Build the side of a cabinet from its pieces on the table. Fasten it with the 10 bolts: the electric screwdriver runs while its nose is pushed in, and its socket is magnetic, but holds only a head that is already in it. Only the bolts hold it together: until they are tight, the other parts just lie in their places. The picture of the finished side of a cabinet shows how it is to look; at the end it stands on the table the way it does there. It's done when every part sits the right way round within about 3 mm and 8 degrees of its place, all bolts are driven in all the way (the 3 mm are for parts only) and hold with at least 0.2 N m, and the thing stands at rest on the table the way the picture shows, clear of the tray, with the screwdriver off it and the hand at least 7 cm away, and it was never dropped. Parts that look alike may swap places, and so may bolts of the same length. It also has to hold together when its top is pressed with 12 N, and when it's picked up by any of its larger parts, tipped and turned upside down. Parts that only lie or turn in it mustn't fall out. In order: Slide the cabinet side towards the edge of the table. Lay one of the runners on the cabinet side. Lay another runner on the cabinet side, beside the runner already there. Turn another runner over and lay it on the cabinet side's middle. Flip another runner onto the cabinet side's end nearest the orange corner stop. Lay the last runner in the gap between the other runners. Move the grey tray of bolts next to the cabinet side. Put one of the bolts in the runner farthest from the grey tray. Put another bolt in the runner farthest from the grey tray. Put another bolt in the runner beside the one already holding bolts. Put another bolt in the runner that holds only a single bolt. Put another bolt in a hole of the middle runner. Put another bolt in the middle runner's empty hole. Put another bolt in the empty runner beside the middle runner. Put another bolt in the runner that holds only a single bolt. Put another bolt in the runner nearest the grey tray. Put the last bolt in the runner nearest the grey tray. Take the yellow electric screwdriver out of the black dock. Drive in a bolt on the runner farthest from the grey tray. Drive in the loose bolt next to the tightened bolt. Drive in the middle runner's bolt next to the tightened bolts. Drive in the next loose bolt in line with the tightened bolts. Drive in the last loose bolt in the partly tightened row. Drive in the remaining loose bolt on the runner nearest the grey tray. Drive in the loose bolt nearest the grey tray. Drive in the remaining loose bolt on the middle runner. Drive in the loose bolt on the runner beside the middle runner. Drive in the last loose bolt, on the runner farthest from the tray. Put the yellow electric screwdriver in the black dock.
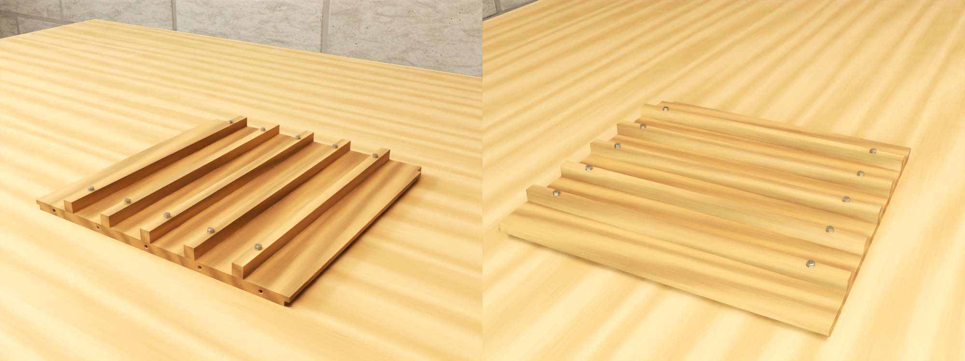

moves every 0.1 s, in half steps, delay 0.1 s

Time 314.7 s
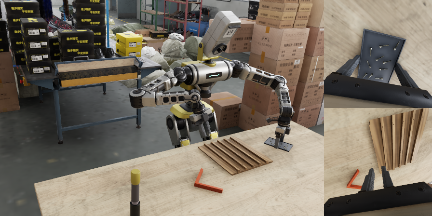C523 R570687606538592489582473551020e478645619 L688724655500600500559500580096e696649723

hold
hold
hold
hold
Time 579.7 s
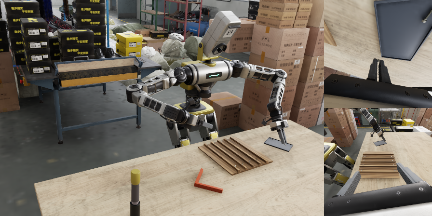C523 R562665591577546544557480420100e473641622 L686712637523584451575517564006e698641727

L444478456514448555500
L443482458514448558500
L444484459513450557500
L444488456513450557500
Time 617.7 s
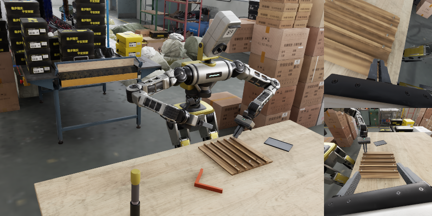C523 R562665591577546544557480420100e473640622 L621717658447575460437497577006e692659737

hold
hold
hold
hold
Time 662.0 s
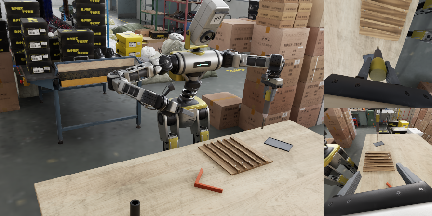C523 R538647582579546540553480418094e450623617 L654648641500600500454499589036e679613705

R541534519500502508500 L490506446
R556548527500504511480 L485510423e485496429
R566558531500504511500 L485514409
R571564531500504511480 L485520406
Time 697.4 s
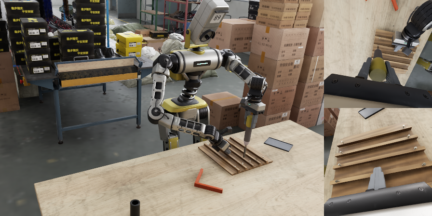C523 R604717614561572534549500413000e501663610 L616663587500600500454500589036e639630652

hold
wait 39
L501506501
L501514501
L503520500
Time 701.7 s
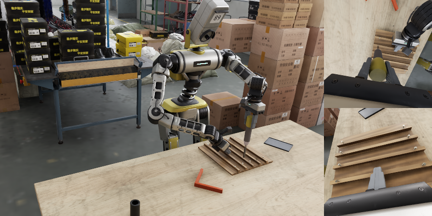C523 R604717614561572534549500413000e501663610 L616663588500600500454500589036e639631652

L501520499
L500520500
L500514500
L501506499
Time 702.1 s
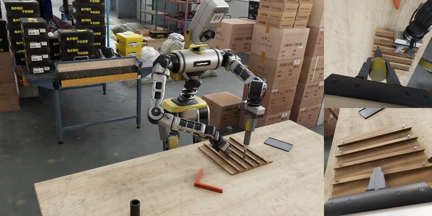C523 R604717614561572534549500413000e501663610 L617668588500600500454500589036e639633653

L501502499
L500506500
L500508500
L500506500
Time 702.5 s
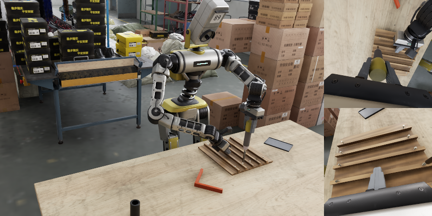C523 R604717614561572534549500413000e501663610 L617670588500600500454500589036e639634653

L500506500
L500506500
L501506499
L501506499
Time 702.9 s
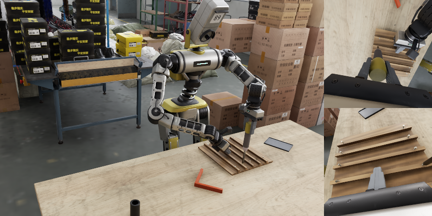C523 R604717614561572534549500413000e501663610 L616671588500600500454500589036e639635654

L500506500
L500510500
L500512500
hold
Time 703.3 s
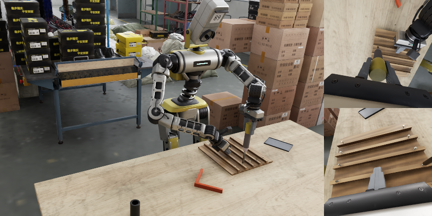C523 R604717614561572534549499413000e501663610 L617672588500600500454500589036e639635654

L500510500
L501510499
L501510499
L500510500
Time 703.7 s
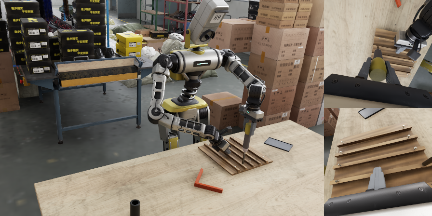C523 R604717614561572534549499413000e501663610 L617673588500600500454500589036e639635654

L500510500
L501512499
hold
hold
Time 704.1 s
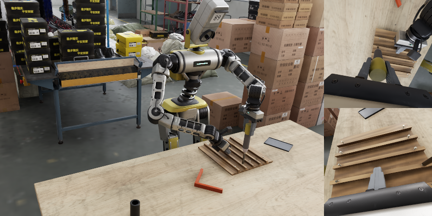C523 R604717614561572534549499413000e501663610 L617673588500600500454500589036e639636654

L500510500
L500512500
hold
hold
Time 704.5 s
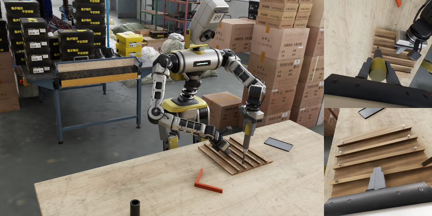C523 R604717614561572534549499413000e501663610 L616673588500600500454500589036e639636654

hold
hold
L501512499
hold
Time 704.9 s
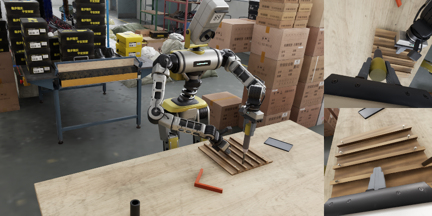C523 R604717614561572534549499413000e501663610 L616674588500600500454500589036e639636654

hold
hold
hold
hold
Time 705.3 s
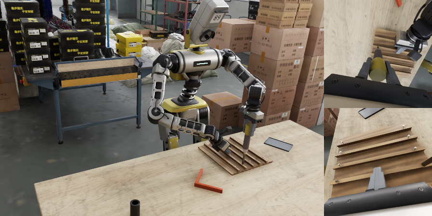C523 R604717614561572534549499413000e502663610 L617674588500600500454500589036e639636654

L500512500
hold
hold
hold
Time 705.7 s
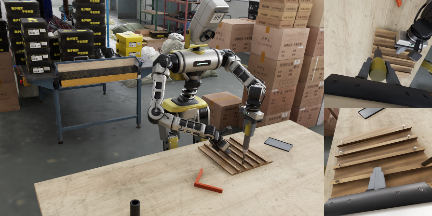C523 R604717614561572534549499413000e502663610 L616674588500600500454500589036e639636654

hold
L501512499
hold
hold
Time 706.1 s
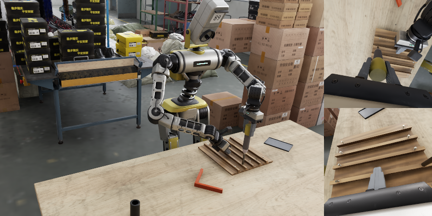C523 R604717614561572534549499413000e501663610 L616674588500600500454500589036e639636654

L500512500
hold
hold
L501512499
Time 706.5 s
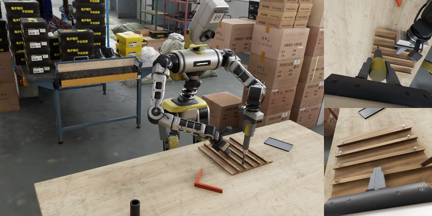C523 R604717614561572534549499413000e501663610 L616674588500600500454500589036e639636654

L501514499
hold
hold
hold
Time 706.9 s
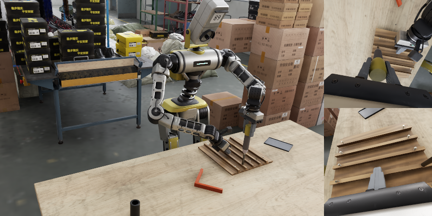C523 R604717614561572534549499413000e501663610 L616675588500600500454500589036e639636654

hold
hold
hold
L500514500
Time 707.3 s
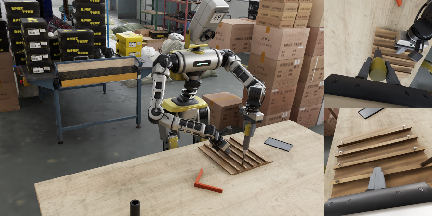C523 R604717614561572534549499413000e501663610 L616675588500600500454500589036e639636654

hold
hold
hold
hold
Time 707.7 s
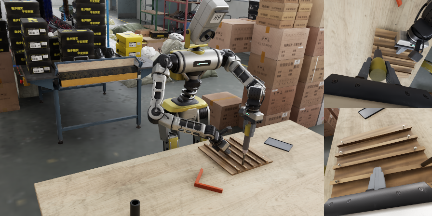C523 R604717614561572534549499413000e501663610 L616675588500600500453500588036e639636654

hold
L501514499
hold
hold
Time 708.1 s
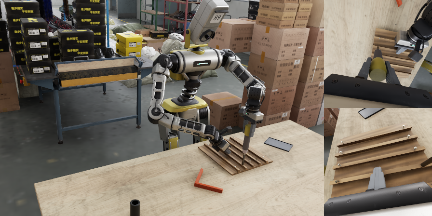C523 R604717614561572534549499413000e501663610 L616675588500600500454500589036e639636654

hold
hold
Le463548505
hold
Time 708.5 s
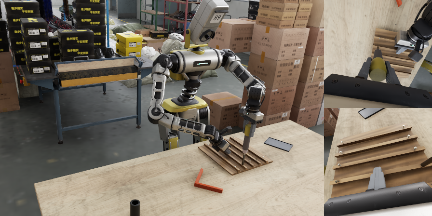C523 R604717614561572534549499413000e501663610 L616675588500600500454500589036e639636654

hold
L503512500
L503506500
L501496499e511492500
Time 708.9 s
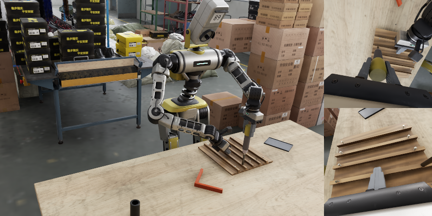C523 R604717614561572534549499413000e501663610 L616675588500600500454500589036e634641654

L503484497e517478498
L506474500e520472498
L514458506e528468501
R499508501 L527456513e538468508
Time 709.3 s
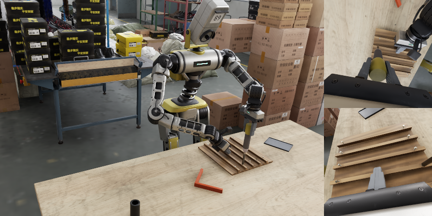C523 R604717614561572534549500413000e501663610 L617672588500600500454499589036e637638654

R500500503 L542458521e549464517
R508490509 L545462524e550464521
R532484519 L534472518
R549486528 L518484510e520484509
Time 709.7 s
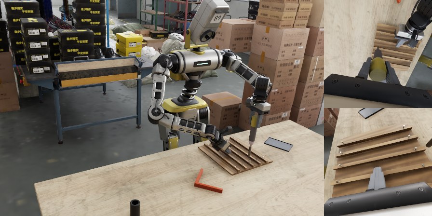C523 R605717615561572534549500413000e502663610 L625663592500600500454500589036e647631657

R548500526
R535512519 L501496501
R517518509
R503518503
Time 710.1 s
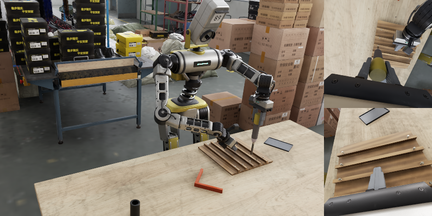C523 R614716621560572534549500413000e510665611 L627661593500600500454500589036e649629658

R499512499
hold
L501500499
hold
